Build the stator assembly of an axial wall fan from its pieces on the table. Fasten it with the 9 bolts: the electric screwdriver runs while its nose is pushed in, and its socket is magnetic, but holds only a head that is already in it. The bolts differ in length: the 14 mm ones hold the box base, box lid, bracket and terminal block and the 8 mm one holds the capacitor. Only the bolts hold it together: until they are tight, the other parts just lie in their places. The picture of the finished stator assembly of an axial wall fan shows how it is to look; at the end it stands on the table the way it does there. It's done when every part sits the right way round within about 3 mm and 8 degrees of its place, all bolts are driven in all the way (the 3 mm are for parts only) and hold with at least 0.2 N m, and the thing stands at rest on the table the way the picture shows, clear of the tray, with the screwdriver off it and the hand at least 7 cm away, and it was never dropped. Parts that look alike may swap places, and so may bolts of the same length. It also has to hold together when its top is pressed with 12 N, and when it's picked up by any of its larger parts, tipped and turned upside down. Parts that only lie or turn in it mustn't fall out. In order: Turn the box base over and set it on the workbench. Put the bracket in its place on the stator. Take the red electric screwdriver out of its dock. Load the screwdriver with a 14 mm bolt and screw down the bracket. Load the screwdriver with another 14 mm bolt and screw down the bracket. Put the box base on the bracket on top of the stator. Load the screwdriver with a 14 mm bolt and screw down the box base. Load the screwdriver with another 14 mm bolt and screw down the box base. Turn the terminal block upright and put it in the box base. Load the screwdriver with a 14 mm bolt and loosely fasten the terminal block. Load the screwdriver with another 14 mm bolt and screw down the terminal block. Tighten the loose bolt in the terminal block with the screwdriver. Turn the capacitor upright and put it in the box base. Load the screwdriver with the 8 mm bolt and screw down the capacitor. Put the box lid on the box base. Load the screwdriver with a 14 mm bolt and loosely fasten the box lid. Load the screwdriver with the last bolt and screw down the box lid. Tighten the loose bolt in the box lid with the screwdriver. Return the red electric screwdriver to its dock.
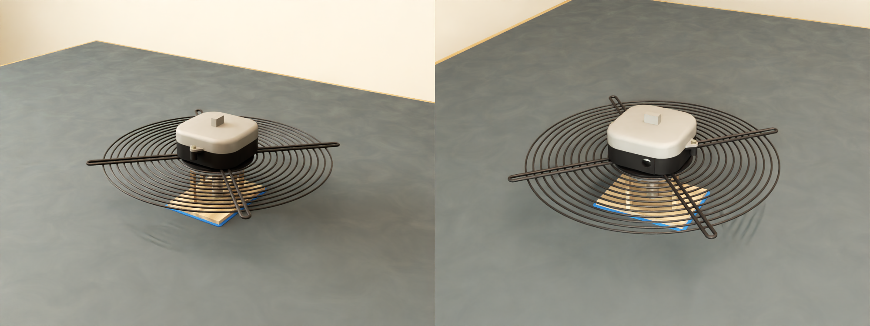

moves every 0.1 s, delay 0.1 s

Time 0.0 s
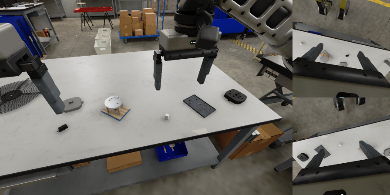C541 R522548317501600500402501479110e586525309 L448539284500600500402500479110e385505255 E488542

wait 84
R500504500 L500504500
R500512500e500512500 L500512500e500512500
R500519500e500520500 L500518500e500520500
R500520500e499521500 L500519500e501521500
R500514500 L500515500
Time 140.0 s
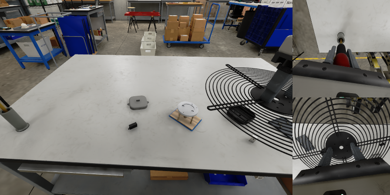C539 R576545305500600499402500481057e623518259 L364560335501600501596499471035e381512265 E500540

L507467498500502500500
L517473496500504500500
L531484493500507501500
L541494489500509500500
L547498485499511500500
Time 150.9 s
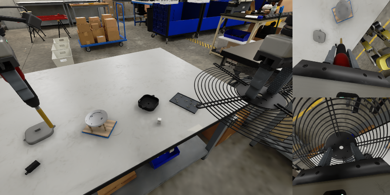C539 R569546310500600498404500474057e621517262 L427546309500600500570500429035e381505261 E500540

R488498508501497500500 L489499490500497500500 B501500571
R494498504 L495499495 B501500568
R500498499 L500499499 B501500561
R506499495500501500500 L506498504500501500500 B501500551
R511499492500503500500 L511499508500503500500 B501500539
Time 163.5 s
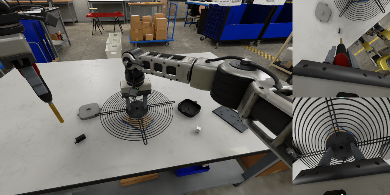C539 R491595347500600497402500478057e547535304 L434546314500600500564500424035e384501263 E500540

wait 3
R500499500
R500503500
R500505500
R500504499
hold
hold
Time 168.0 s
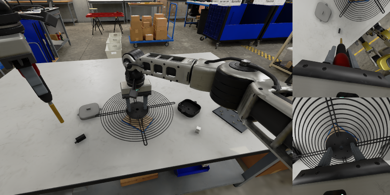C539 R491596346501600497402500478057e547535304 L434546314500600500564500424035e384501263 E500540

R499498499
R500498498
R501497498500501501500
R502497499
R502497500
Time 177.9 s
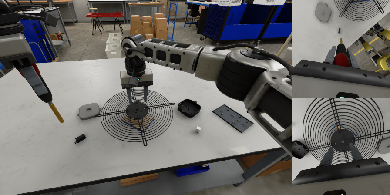C539 R493583347501600498401501483050e549529304 L434546314500600500564500424035e384501263 E500540

R530495498503537497500
R534501497503542496505
R536503497504544497500
R537504498505544497505
R538504499505544497500
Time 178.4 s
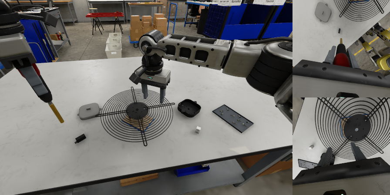C539 R510582345507600502415505553065e564526304 L434546314500600500564500424035e384501263 E500540

R538504500506544498505
R538503500507544498500
R538503499507544499504
R537503499508544499500
R537503499508544499505
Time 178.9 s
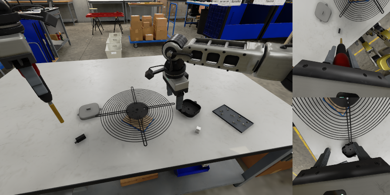C539 R531583345514599507481496598074e580526300 L434546314500600500564500424035e384501263 E500540

R537503499509544500500
R537504499510543500505
R538504499511543500500
R539504499511543501505
R538503500512543502500
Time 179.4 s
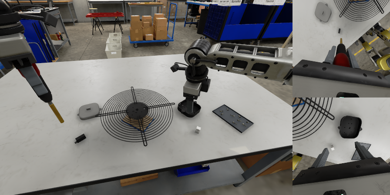C539 R551585345522597511558478578089e594527294 L434546314500600500564500424035e384501263 E500540

R537503500512543502504
R536503499513542502500
R536502498513542502505e519500485
R536501499514542503500 Le500500500
R536501499515542503505e517502484
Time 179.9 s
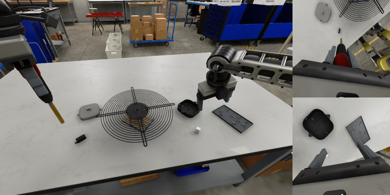C539 R571588344528595515595471507098e605530286 L434547314500600500564500424035e384502263 E500540

R537503497515542503500
R538502497516541504505
R539505497517541504500
R536506498516539504500
R530512499514532504500
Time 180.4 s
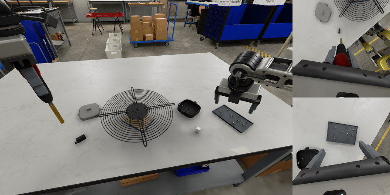C539 R592589343535592519571487431108e615532276 L434546314500600500564500424035e384501263 E500540

R522519500511523503500
R511523501505511501500
R502522501501503500500
R499513500
hold
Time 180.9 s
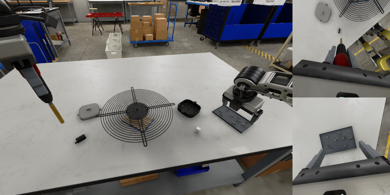C539 R599599343537591520549499413108e617536272 L434546314500600500564500424035e384501263 E500540

hold
hold
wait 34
R500500500500498500500 L502499500
R500500501498495500500 L508500501
R501501500494489500486 L518500501
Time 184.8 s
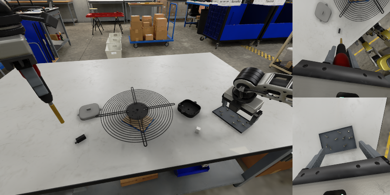C539 R599599343537590521551499414108e617536272 L434546314500600500565500424035e384501263 E500540

R502501500490479500500 L530499502
R503501499487471500475e502494498 L540500503
R503502497485465501500 L547501503
R502502496484462501484 L549501503
R503501496485461502500 L548500504e534486522
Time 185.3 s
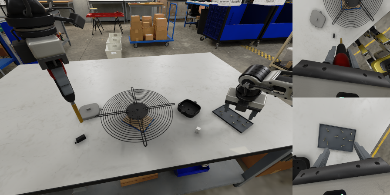C539 R600600342529594516582485444078e618534271 L451547316500600500564500424035e394495273 E500540

R503501497486460503485 L547499505
R503501497488459503500 L548499505
R503501498489459503484e501496499 L549499506
R503501498490459504500 L550501505500501500500e542493518
R502500498491458505484 L549501504
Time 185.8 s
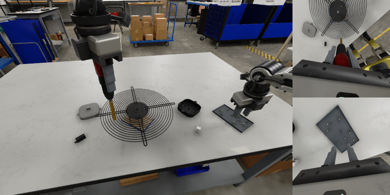C539 R601600341515599508597484519031e619533270 L478546318500600500564500424035e414489285 E500540

R502501497492458506500 L548499504
R502505497494463506495 L547499505
R502514499496474505500 L547499506
R501521500498484503500 L547500507
R501520500 L547500507e547504504
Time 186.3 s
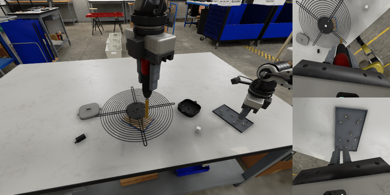C539 R603603340501600500564499577010e618534271 L504547321499600500564500423035e438489292 E500540

R500514500 L546499507
R500507499 L544498506
L538499504500501499500
L527500502
L516500501
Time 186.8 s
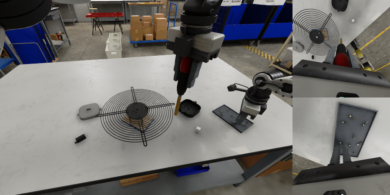C539 R603610339500600499559500580010e617536271 L528547324499600499563500423035e463494293 E500540

L507500501
hold
hold
hold
hold
hold
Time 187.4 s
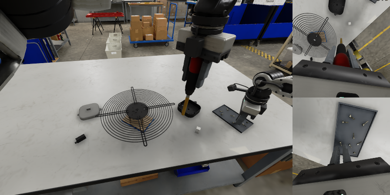C539 R603610339500600499559500580010e617536271 L532547324500600499563500423035e468495292 E500540

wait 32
R500501500
R500506500
R501510500
R501511500
R500509500
hold
